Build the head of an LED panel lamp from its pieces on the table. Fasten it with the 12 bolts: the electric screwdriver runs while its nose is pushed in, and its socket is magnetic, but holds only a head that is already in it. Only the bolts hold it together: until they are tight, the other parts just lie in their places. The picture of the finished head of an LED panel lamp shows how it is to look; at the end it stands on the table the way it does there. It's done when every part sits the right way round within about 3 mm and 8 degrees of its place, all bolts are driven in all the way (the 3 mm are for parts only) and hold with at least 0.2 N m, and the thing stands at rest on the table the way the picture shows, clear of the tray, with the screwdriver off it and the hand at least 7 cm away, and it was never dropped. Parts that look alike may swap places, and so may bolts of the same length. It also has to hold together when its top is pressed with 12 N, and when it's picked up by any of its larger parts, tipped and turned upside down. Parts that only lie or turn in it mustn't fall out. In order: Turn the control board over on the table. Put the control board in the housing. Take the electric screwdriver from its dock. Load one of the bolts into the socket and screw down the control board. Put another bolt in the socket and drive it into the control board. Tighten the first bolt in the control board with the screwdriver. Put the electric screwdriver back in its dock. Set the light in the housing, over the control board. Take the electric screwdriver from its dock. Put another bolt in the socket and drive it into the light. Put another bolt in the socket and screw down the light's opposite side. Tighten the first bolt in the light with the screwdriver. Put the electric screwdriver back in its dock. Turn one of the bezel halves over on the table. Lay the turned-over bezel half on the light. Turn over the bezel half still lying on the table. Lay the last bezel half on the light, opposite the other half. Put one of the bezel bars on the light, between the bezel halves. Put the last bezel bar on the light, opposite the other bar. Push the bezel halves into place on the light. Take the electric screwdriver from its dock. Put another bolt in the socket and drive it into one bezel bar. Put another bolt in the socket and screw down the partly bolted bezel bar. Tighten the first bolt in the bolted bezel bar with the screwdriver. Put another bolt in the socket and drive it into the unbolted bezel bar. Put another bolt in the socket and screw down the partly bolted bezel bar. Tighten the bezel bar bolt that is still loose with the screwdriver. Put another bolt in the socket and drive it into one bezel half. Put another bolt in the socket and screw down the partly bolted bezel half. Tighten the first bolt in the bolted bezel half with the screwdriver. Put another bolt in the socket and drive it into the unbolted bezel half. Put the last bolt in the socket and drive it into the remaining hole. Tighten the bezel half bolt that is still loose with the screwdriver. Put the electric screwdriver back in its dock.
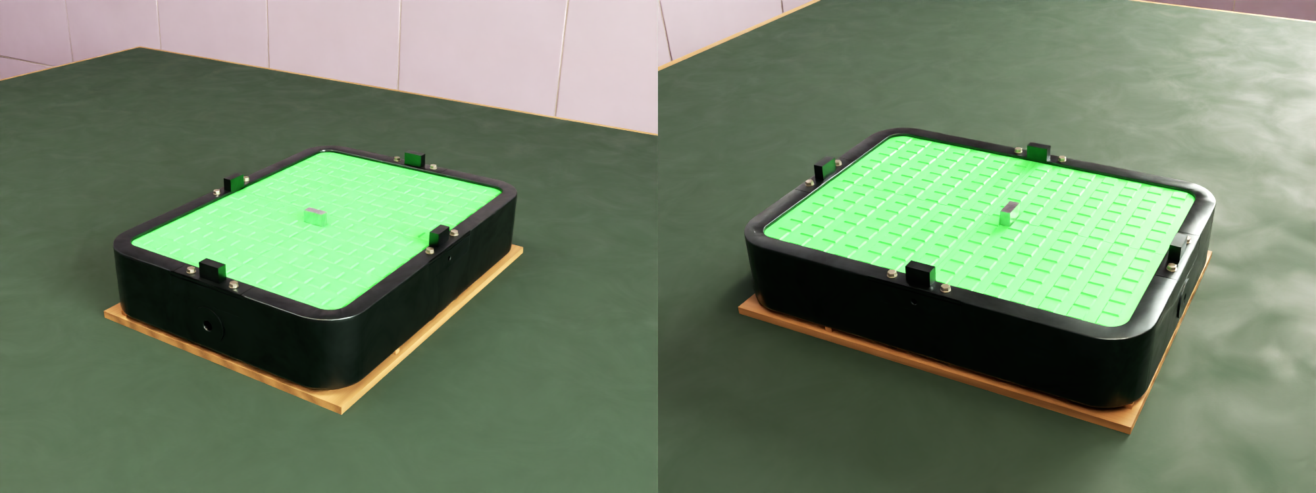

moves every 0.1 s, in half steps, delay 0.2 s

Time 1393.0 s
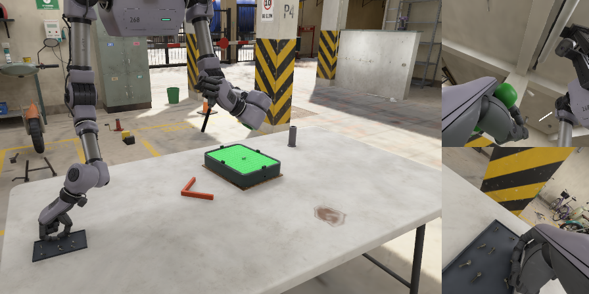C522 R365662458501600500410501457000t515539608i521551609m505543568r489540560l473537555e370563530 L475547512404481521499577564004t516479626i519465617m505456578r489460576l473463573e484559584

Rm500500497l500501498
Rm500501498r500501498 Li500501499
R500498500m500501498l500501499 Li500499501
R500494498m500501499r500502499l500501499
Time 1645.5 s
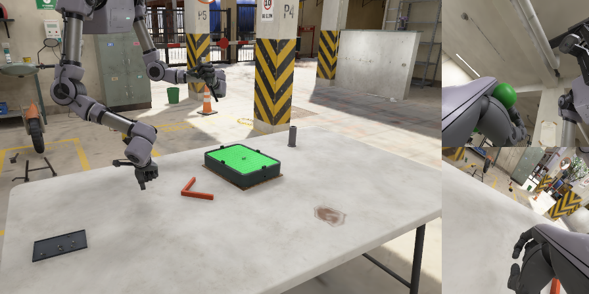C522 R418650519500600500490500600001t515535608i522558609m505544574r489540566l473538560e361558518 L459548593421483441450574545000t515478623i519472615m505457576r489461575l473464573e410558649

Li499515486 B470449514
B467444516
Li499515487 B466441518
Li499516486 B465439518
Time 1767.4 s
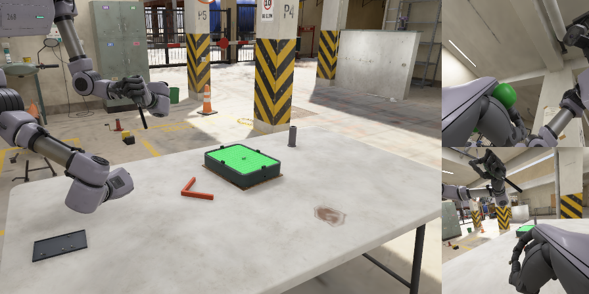C522 R414617470463560571573471562000t515540608i521550609m505544565r488542558l473539553e356550445 L407549509421486441451573548000t515478623i519472614m505457576r489461575l473464573e360558570

R542464521519524523500 L498502491502500499500
R542464521520522521500 L499502494502498499500
R544466521520522521500 L499502496
R542468523519524523500 L497502495502498500500i499515486
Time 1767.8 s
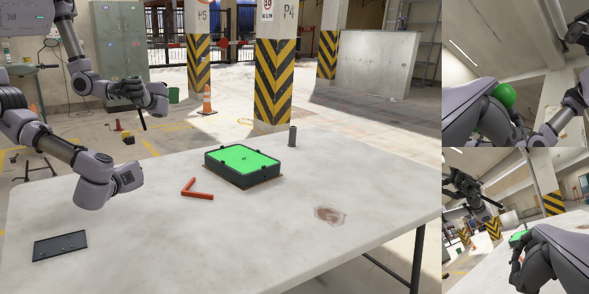C522 R423609475468543584586476545000t515540608i521551609m505544565r488542558l473539553e358550445 L407549507421487440451572549000t515478623i519472614m505457576r489461575l473464573e359558569

R542466523519524523500 L498502493
R540466522520522521500 L498502493502500499500
R539468524520522521500 L499502494
R536470523518520519500 L499500496502498499500
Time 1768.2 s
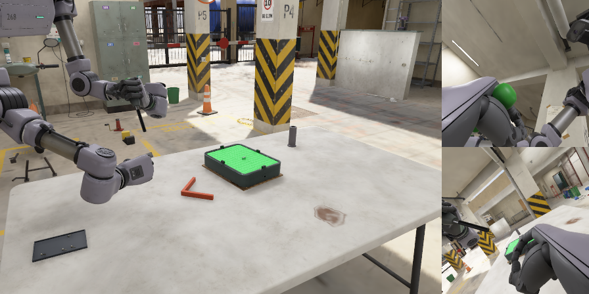C522 R433601480477525594595487527000t515540608i521551609m505544565r488542558l473539553e356551447 L406550506422487439450571549000t515478623i519472614m505457576r489461575l473464573e358558568

R528476519515516516500 L499500498
R520484511510512511500 L499500498
R509492506505508505500 L500500498
R501496502
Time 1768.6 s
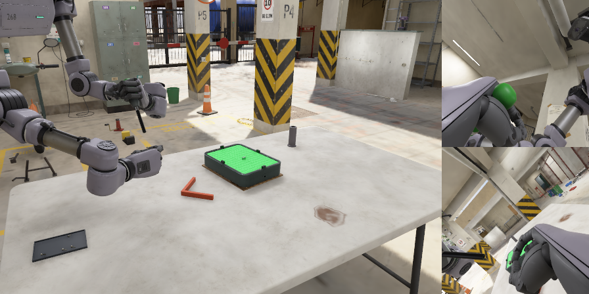C522 R439595484486512598599496515000t515540608i521551609m505544565r488542558l473539553e354553450 L406550505422487439449571549000t515478623i519472614m505457576r489461575l473464573e357559568

R500500500
hold
hold
Li499515487
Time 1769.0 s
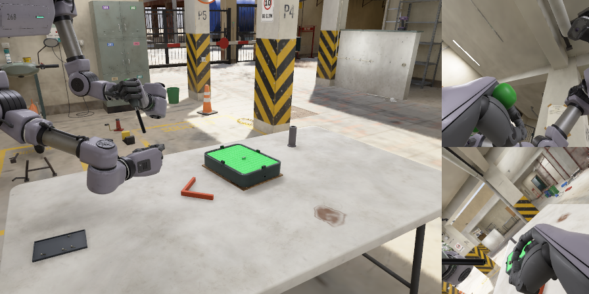C522 R440594484487511599599496513000t515540608i521551609m505544565r488542558l473539553e353553451 L406551505422487439449571549000t515478623i519472615m505457576r489461575l473464573e357559568

hold
hold
Li499515487
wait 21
R497494503500498502500
R491484512501496502500
R486476517503496503500
R486476515503496503500
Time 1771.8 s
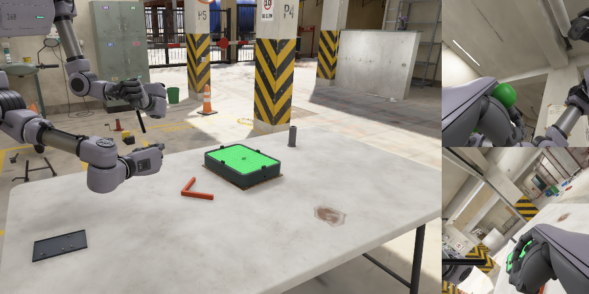C522 R439593485486511598599497515000t515540608i521551609m505544565r488542558l473539553e351554451 L406551505422487439449571549000t515478623i519472614m505457576r489461575l473464573e357559568

R492486508
R498494501
hold
hold
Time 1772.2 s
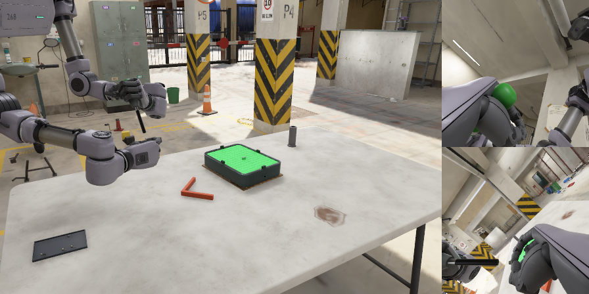C522 R437589487484510598599498516000t515540608i521551609m505544565r488542558l473539553e348555452 L406551505422487439449571549000t515478623i519472614m505457576r489461575l473464573e357559568

hold
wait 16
R500500502498500500500
R499496504496502499500
R497494505494504501500
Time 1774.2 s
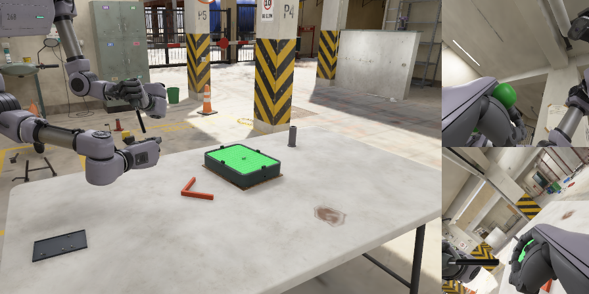C522 R437590487484510598599498516000t515540608i521551609m505544565r488542558l473539553e347556452 L406551505422487439449571549000t515478623i519472614m505457576r489461575l473464573e357559568

R494492507492506500500
R494490507490506500500
R496490507489506502500
R497490505489506502500
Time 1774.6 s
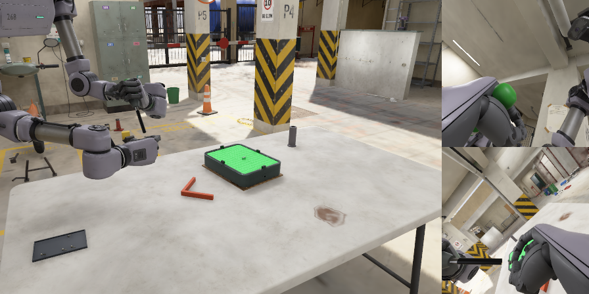C522 R436588489488516598599499513000t515540608i521551609m505544565r488542558l473539553e342557454 L406551505422487439449571549000t515478623i519472614m505457576r489461575l473464573e357559568

R497492503490506500500
R497494503492506500500
R497494503491506502500
R497496503492504500500
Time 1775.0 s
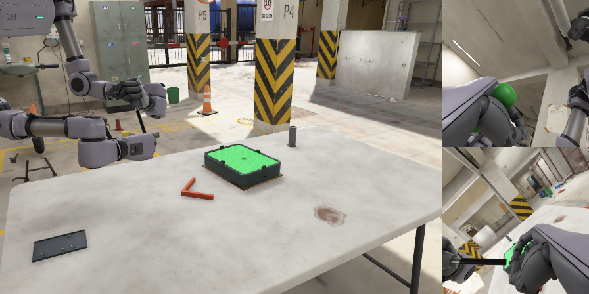C522 R435587490492523597600501508000t515540608i521551609m505544565r488542558l473539553e337559457 L406551505422487439449571549000t515478623i519472614m505457576r489461575l473464573e357559568

R500496502492504500500
R500498502494506501500
R500498502494504501500 Li499515486
R500498502494504501500
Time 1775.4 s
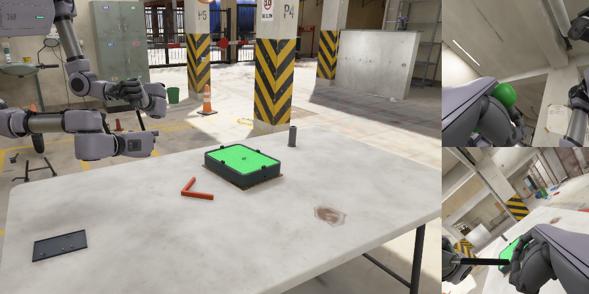C522 R435586490495529596600502504000t515540608i521551609m505544565r488542558l473539553e334560459 L406550505422487439450571549000t515478623i519472614m505457576r489461575l474464573e357559568

R500498502494504501500
R500500502494504501500
R501500502494504501500
R501498502494504501500
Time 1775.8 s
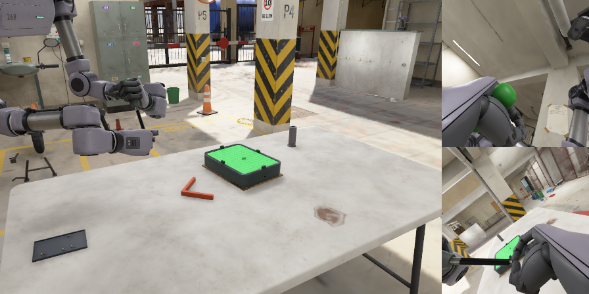C522 R435586490498533594600503501000t515540608i521551609m505544565r488542558l473539553e332560461 L406551505422487438449571549000t515478623i519472614m505457576r489461575l474464573e357559568

R500498502494502501500
R500500500494504501500
R500500500494504501500
R500500502492504500500
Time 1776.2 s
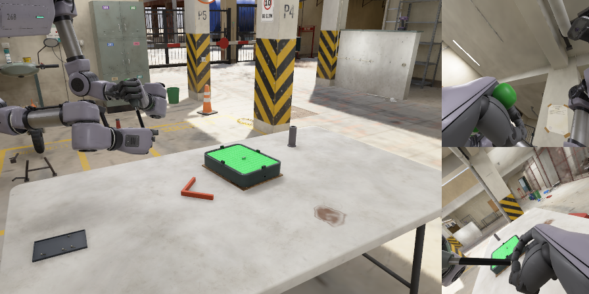C522 R435586490500537593600503499000t515540608i521551609m505544565r488542558l473539553e331561463 L406551505422487439449571549000t515478623i519472614m505457576r489461575l473464573e357559568

R498500501491506502500
R498498501489506502500
R498498500489506502500
R500496498490506500500
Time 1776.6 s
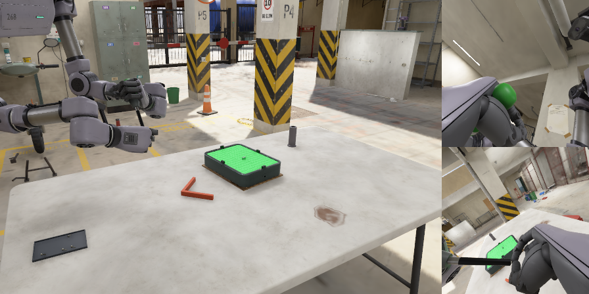C522 R435586490503543590600504494000t515540608i521551609m505544565r488542558l473539553e329561467 L406551505422487438449571549000t515478623i519472614m505457576r489461575l474464573e357559568

R499496498492506500500 Li499515487
hold
hold
Li499515487
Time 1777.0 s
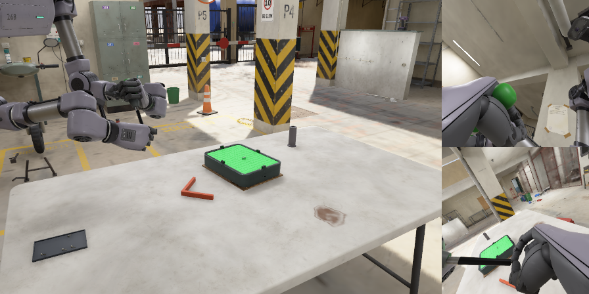C522 R435586490507549587599504490000t515540608i521551609m505544565r488542558l473539553e328561470 L406551505422487439449571549000t515478623i519472615m505457576r489461575l474464573e357559568

hold
hold
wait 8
R500500500498500501500t500501499
Rt500501500i500497498
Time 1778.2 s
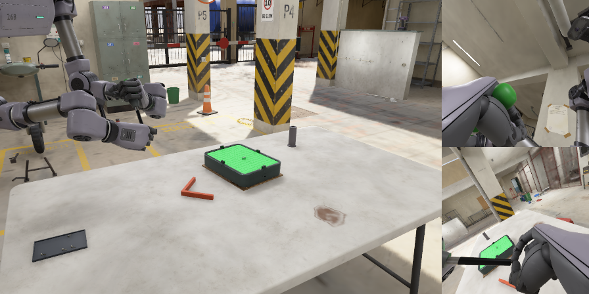C522 R435586490506548587599504491000t515540608i521551609m505544565r488542558l473539553e328561470 L406551505422487439449571549000t515478623i519472615m505457576r489461575l474464573e357559568

R500500498498502500500m500500501
R500502498498502500500t501500500r500500501l500500501
R500504498498502500500i500498498m500500502
R503504497498502500500t500501500r500499502
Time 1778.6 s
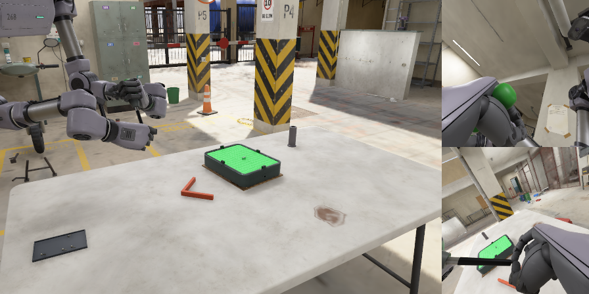C522 R435586490507550586599504490000t515540608i521550609m505544566r488542558l473539553e328561471 L406551505422487439449571549000t515478623i519472615m505457576r489461575l474464573e358559568

Rm500500502l500500501
R503502497498500501500i500498499
hold
Rt501502499
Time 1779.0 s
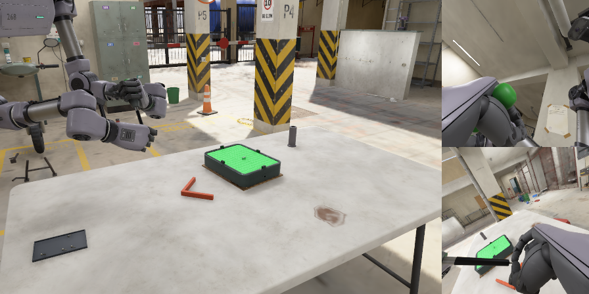C522 R435587489508551586599504489000t515540608i521550609m505544568r488541560l473539554e328561471 L406551505422487439449571549000t515478623i519472614m505457576r489461575l474464573e357559568

Rr500500501l500499501
Rm500500501
hold
hold
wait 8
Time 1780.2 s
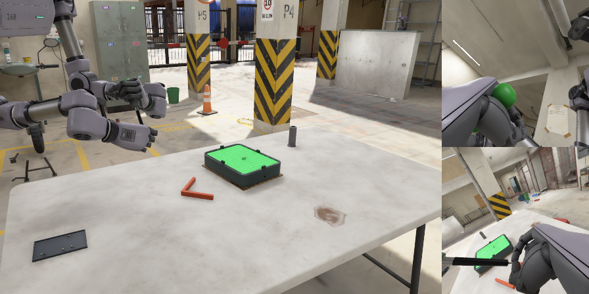C522 R435587489507551585599504489000t515540608i521550609m505544569r489541561l473538555e328561471 L406551505422487439449571549000t515478623i519472614m505457576r489461575l474464573e357559568

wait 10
R500500502
Rt500500499i500501500m500500501r500500501l500500501
Rt500497500i500505501m500499503r500499503l500500503
R500500500t500495501i500507501m500500505r500499504l500500504
Rt500495501m500500504r500499504
Ri500504500r500500502
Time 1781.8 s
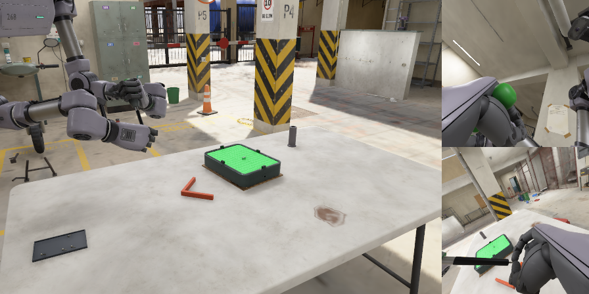C522 R435587489507551585599504489000t515538608i522555610m505543572r489540564l473538558e328561471 L406551505422487439449571549000t515478623i519472614m505457576r489461575l474464573e357559568

hold
hold
hold
R503502497
R504506493
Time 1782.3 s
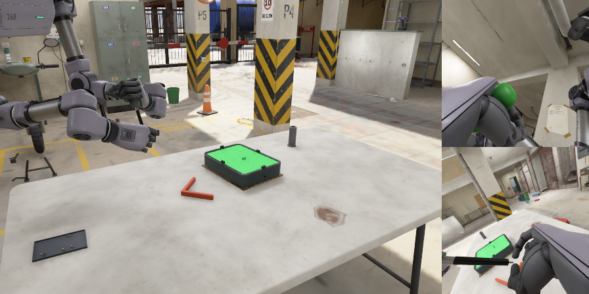C522 R435587489507551585599504489001t515535609i522559610m505544574r489540566l473538560e328561471 L406551505422487439449571549000t515478623i519472614m505457576r489461575l474464573e357559568

R507512489499500498500 L504500501
R511520488497498497500 L507504504504498501500
R517528488491496494500 L512510509507494506500
R523536489486492490500 L519518513509490513500
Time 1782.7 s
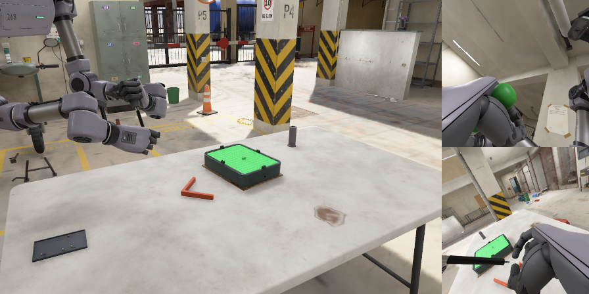C522 R437590487507552585599503489001t515535609i522559610m505544574r489540566l473538560e330561469 L407551505422487438449570550000t515478623i519472614m505457576r489461575l474464573e358559568

R528542494481490487500 L527526517512486517500
R531546499475488484500 L533532516514484518500
R531548501472484481500 L537538515518482521500i499515486
R531548501472484481500 L538540511519482523500
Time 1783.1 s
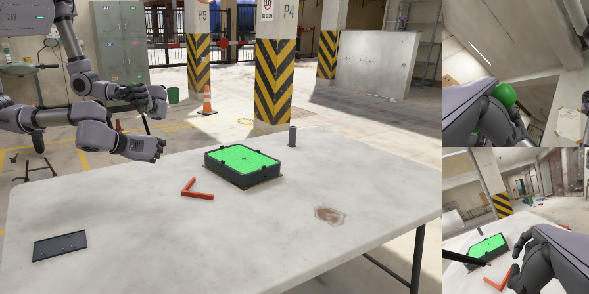C522 R442599485507563578600493497001t515535609i522559610m505544574r489540566l473538560e337560468 L413556508430484430437559550000t515478623i519472614m505457576r489461575l474464573e357559574

R531548501472486481500 L535544507521484524500
R533548502472486481500 L536548503523484522500
R530546503472484481500 L535552498524484520500
R530544503472484481500 L536558494525484523500
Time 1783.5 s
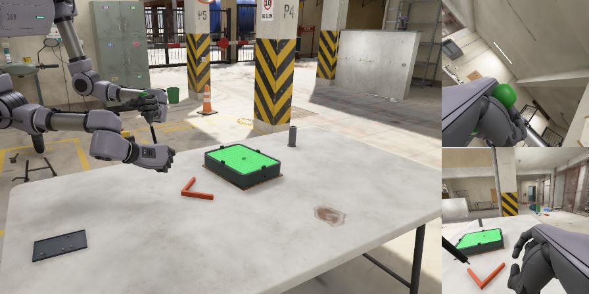C522 R449610485508576564597480512001t515535609i522559610m505544574r489540566l473538560e346558468 L421566510442484420422539549000t515478623i519472614m505457576r489461575l474464573e356560577

R528544503474486481500 L533560490528486521500i499515487
R526544502476486482500 L532558485528486519500
R526542502475488484500 L531554483527486517500
R524536502479490487500 L527548484523488514500i499515487
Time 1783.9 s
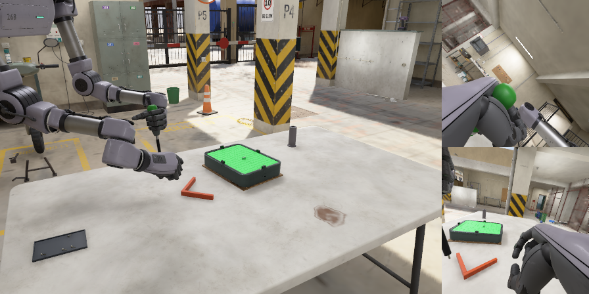C522 R455620485513586549591470527001t515535609i522559610m505544574r489540566l473538560e355554468 L429579507453491412412517545000t515478623i519472615m505457576r489461575l473464573e357559576

R518528502484492490500 L519536490518492511500
R512518501487494493500 L512522493513494507500
R506508499 L505510495
L500504498504498501500
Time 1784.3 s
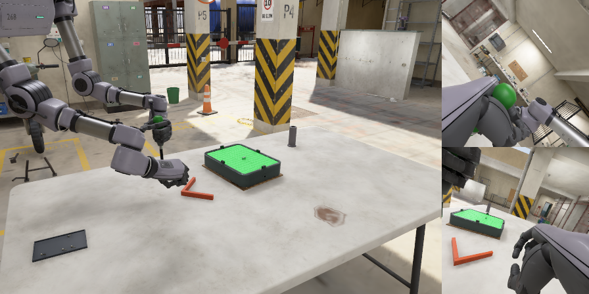C522 R459626485517590539587467537001t515535609i522559610m505544574r489540566l473538560e363551468 L434587505459499409409503541000t515478623i519472615m505457576r489461575l473464573e358559574

R500500498500500498500 L500500500504500499500
hold
R500502500500500500500
hold
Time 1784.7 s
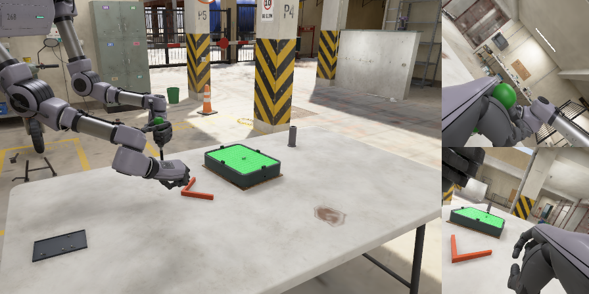C522 R460627485518590538586467538001t515535609i522559610m505544574r489540566l473538560e363550468 L434588504460500408409503540000t515478623i519472615m505457576r489461575l473464573e357559573

hold
L500498498502500500500
hold
hold
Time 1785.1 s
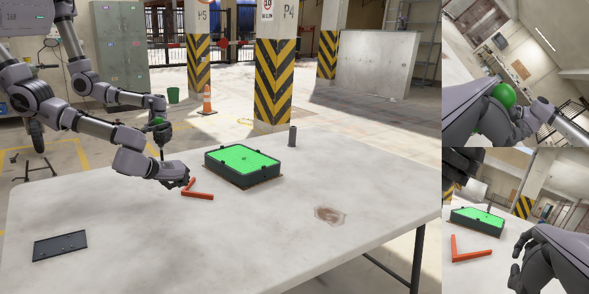C522 R460627485518591538587467538001t515535609i522559610m505544574r489540566l473538560e363550468 L434588504460500408409502540000t515478623i519472615m505457576r489461575l473464573e357559573

L501500502
hold
hold
hold
hold
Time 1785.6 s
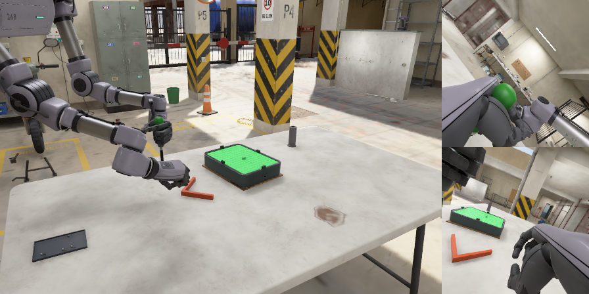C522 R460627485518591538587467538001t515535609i522559610m505544574r489540566l473538560e363550468 L434588504460500408409502540000t515478623i519472614m505457576r489461575l473464573e357559573

B501502499
B505506498
B510512495
R503498503 L504498501 B515519492
B520526489
B524531487
